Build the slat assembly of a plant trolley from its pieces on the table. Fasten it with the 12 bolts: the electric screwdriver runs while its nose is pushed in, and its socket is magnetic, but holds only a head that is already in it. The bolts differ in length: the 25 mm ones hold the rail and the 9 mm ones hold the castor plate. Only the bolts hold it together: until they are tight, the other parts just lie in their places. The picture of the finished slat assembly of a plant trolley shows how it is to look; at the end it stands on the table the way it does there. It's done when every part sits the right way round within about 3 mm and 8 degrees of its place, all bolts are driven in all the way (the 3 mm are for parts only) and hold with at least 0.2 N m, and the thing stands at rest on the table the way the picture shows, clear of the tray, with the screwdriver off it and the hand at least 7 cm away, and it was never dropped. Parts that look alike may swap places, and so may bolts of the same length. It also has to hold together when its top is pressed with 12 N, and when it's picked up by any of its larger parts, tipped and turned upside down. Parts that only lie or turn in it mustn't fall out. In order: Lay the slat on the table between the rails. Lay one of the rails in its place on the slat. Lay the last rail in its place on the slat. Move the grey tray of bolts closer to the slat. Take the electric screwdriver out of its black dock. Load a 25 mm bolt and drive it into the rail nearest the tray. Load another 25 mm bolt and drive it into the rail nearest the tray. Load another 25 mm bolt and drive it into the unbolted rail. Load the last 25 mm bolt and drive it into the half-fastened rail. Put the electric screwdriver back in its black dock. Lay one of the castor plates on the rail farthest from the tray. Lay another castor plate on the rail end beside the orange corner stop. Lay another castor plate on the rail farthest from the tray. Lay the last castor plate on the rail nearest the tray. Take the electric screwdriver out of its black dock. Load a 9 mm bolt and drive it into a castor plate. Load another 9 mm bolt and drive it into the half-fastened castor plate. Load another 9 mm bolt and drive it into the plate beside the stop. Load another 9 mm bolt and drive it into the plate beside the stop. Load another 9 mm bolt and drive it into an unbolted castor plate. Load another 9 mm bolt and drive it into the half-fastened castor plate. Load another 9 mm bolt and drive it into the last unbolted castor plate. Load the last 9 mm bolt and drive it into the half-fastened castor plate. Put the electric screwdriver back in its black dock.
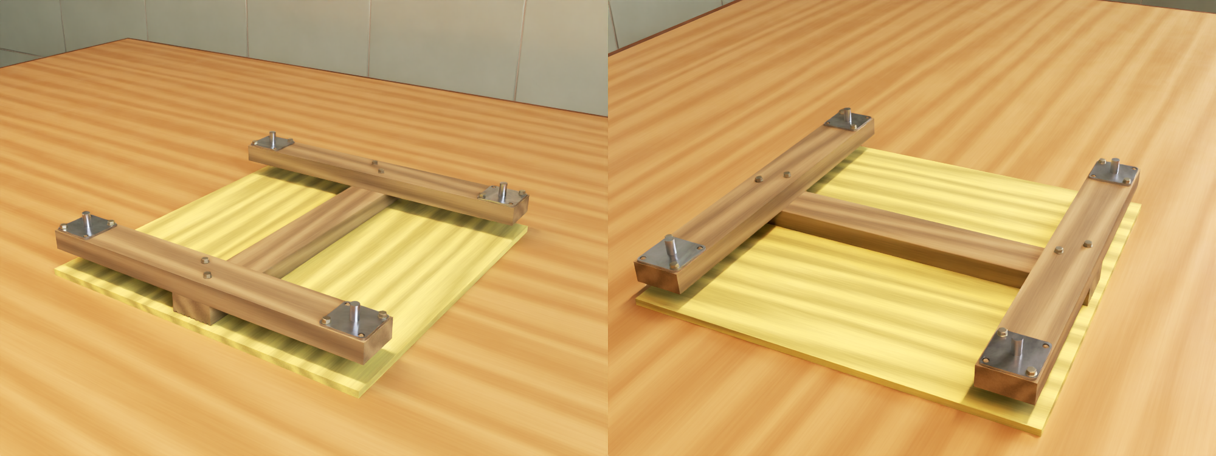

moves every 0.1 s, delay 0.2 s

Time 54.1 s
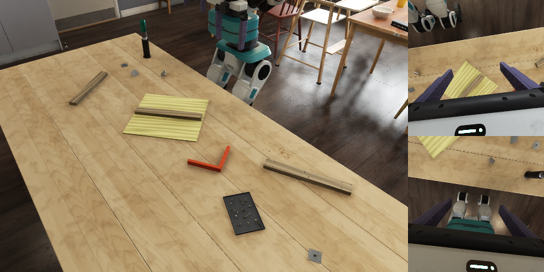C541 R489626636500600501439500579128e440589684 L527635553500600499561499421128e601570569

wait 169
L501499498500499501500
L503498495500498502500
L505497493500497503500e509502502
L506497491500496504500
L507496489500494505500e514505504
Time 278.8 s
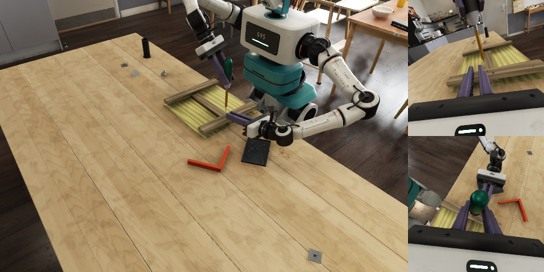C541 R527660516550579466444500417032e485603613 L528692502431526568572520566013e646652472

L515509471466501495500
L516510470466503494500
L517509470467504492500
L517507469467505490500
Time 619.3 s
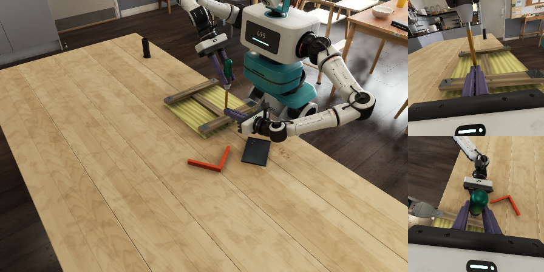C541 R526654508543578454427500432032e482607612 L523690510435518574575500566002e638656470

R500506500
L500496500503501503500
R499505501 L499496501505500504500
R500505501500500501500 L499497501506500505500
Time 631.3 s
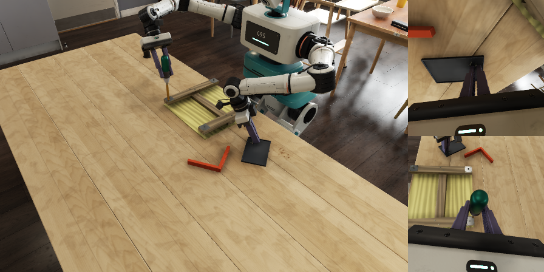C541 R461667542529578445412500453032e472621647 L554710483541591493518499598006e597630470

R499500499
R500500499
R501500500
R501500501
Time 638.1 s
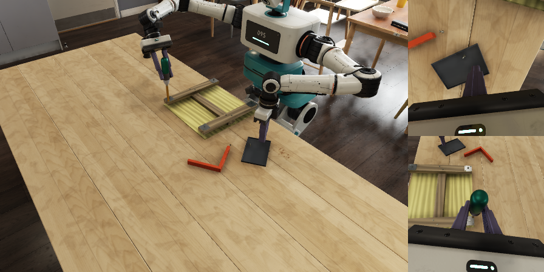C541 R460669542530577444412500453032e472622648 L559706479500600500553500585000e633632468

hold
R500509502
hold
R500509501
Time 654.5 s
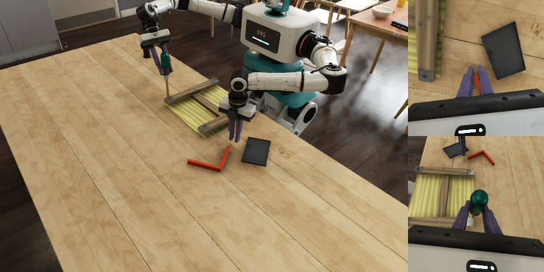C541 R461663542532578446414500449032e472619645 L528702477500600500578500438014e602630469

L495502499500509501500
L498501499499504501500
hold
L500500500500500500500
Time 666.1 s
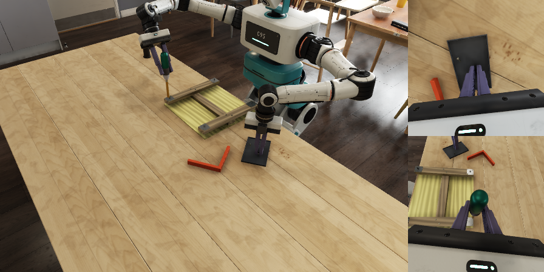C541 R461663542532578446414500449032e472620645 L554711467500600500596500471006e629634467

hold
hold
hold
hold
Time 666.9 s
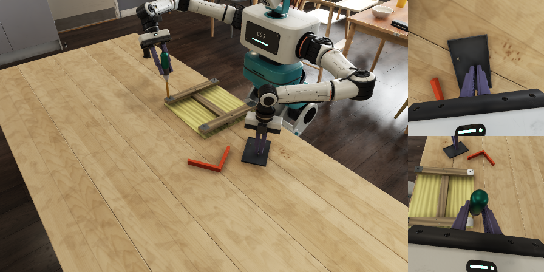C541 R461663542532578446414500449032e472620645 L554711467500600500596500471006e629634467

hold
hold
hold
hold
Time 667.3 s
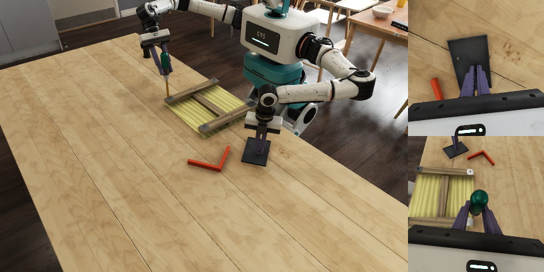C541 R461663542532578446414500449032e472620645 L554711467500600500596500471006e629634467

hold
hold
hold
hold
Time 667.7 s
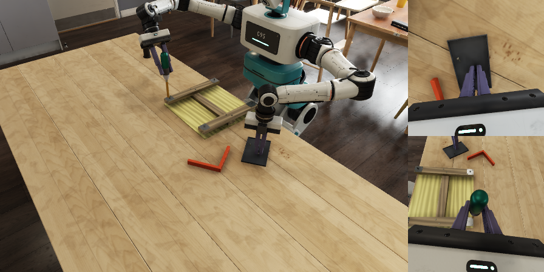C541 R461663542532578446414500449032e472620645 L554711467500600500596500471006e629634467

hold
hold
hold
hold
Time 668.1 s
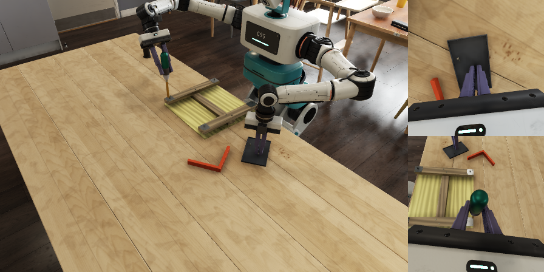C541 R461663542532578446414500449032e472620645 L554711467500600500596500471006e629634467

hold
hold
hold
hold
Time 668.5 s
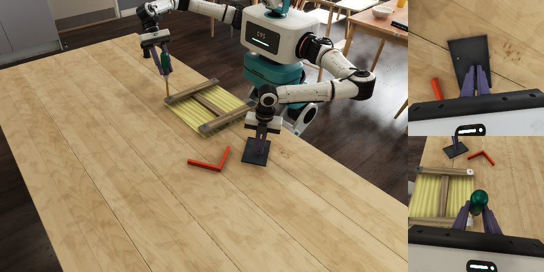C541 R461663542532578446414500449032e472620645 L554711467500600500596500471006e629634467

hold
hold
L500500500500500500514
L500500500500500500507
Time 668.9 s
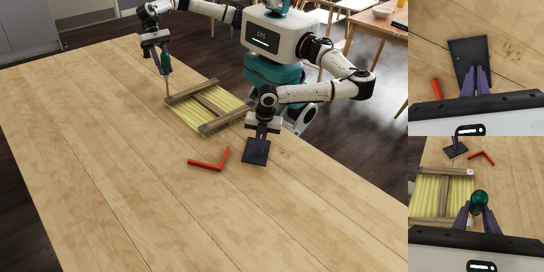C541 R461663542532578446414500449032e472620645 L554711467500600500596500471006e629634467

hold
hold
hold
hold
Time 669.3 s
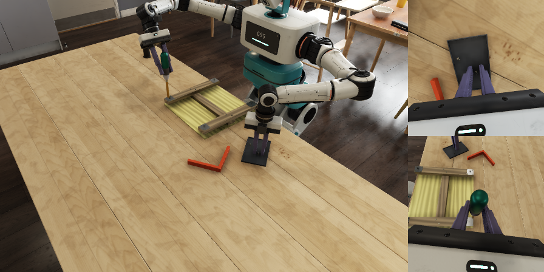C541 R461663542532578446414500449032e472620645 L554711467500600500596500471020e629634467

hold
hold
L500496499
L500489498
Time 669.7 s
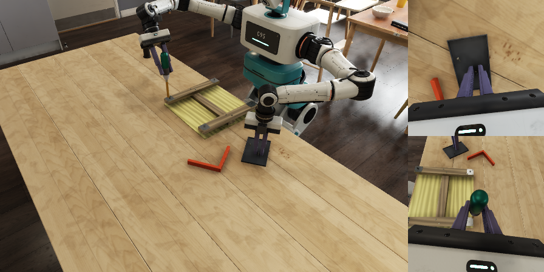C541 R461663542532578446414500449032e472620645 L554711467500600500596500471013e629634467

L498485492500500500494
L495485483
L494493481
L496504487
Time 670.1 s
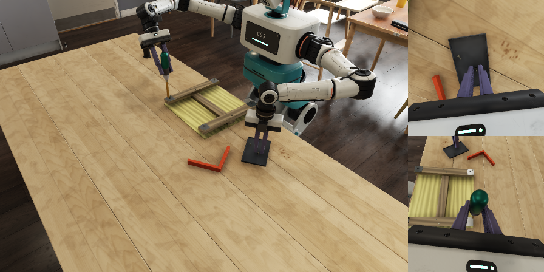C541 R461663542532578446414500449032e472620645 L554707466500600500596500471013e629633467

L498508494
L499504498499500500500
L500501500
hold
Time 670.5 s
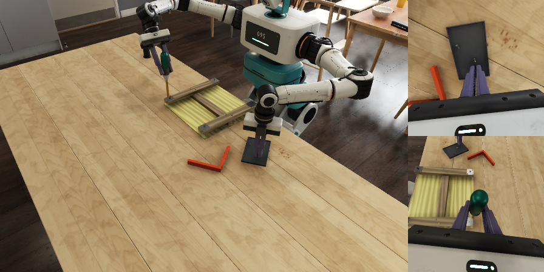C541 R461663542532578446414500449032e472620645 L552706460500600501596500471005e626633467

hold
hold
hold
hold
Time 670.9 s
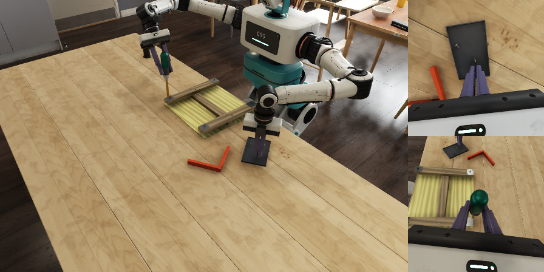C541 R461663542532578446414500449032e472620645 L552707460500600500596500471005e626633467

hold
hold
hold
hold
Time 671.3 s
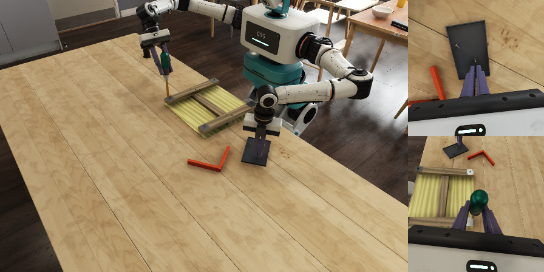C541 R461663542532578446414500449032e472620645 L552707460500600500596500471005e626633467

hold
hold
hold
hold
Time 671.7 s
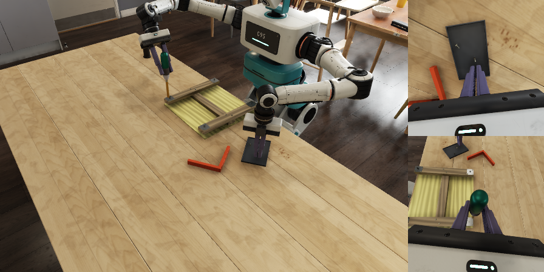C541 R461663542532578446414500449032e472620645 L552707460500600500596500471005e626633467

hold
hold
hold
hold
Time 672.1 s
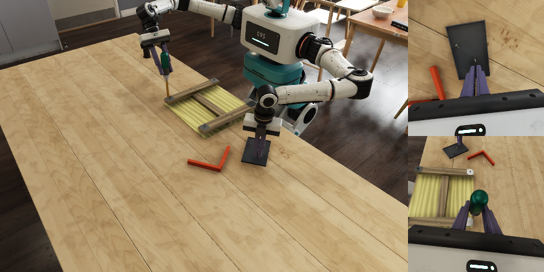C541 R461663542532578446414500449032e472620645 L552707460500600500596500471005e626633467

hold
hold
hold
hold
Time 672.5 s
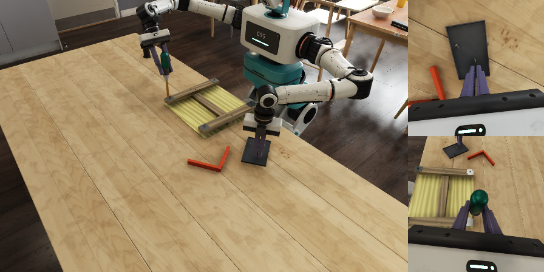C541 R461663542532578446414500449032e472620645 L552707460500600500596500471005e626633467

hold
hold
hold
hold
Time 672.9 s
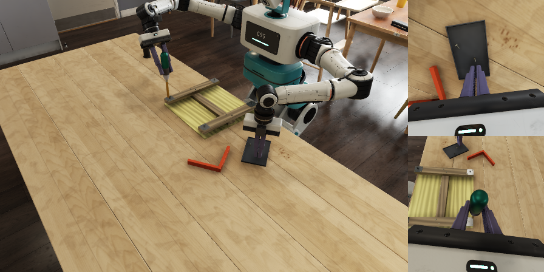C541 R461663542532578446414500449032e472620645 L552707460500600500596500471005e626633467

hold
L501501502
L503503506500498500500
L503505507
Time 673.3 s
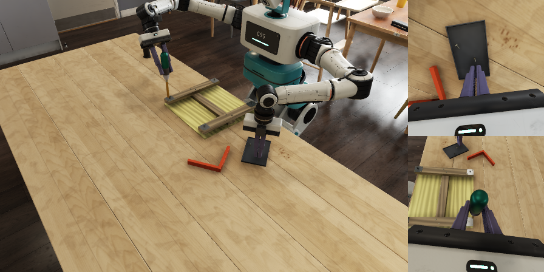C541 R461663542532578446414500449032e472620645 L552707460500600500596500471005e627633467

L502507506500499501500
L501506503
L501505501
hold
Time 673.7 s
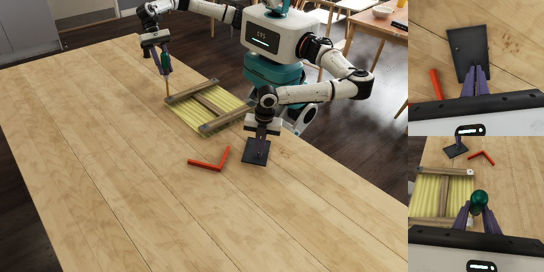C541 R461663542532578446414500449032e472620645 L553709462500600500596500473005e628634467

L500501502
L500501503
L500502503
hold
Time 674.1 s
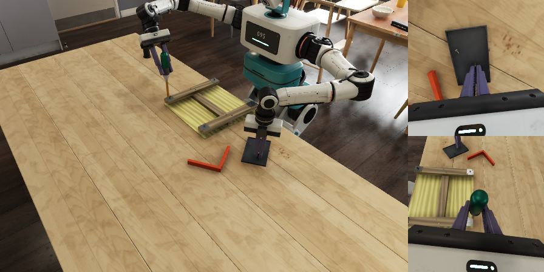C541 R461663542532578446414500449032e472620645 L553710463500600500596500473005e628634467

hold
L501500500500500500495
hold
hold
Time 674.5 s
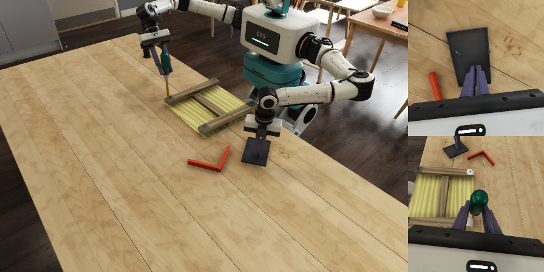C541 R461663542532578446414500449032e472620645 L553711463500600500596500473004e628634467

L500500500
hold
hold
hold
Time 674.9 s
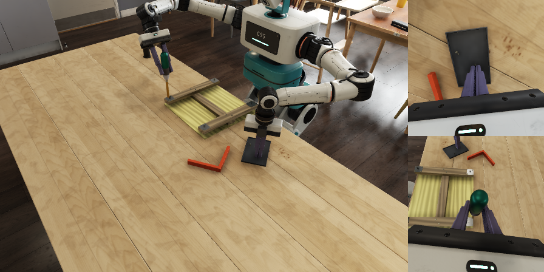C541 R461663542532578446414500449032e472620645 L553711463500600500596500473002e628635467

hold
hold
hold
hold
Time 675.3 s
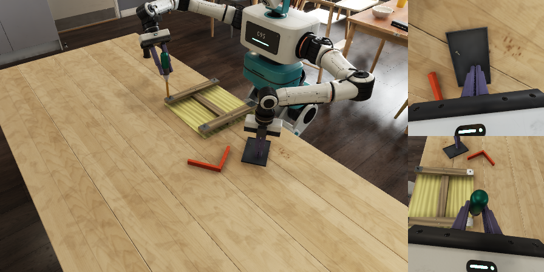C541 R461663542532578446414500449032e472620645 L553711463500600500596500473002e628634467

hold
R502499500 L500498501501499500500
R505498499500499500500 L499495502502498501500
R511495495 L496490506504496503500
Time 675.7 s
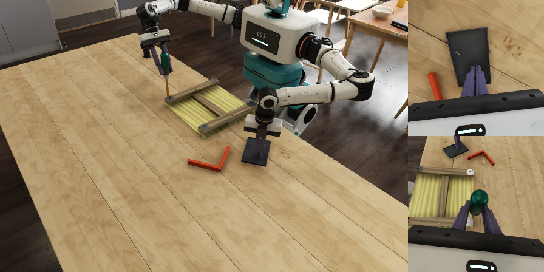C541 R461663542532578446414500449032e472620645 L553711464500600500596500473002e628634467

R520492490500498500500 L492487511509493506500
R529490486500497501500 L488485519515488510500
R536489483500497501500 L484484527520484513500
R540488482500496500500 L481484532523482514500
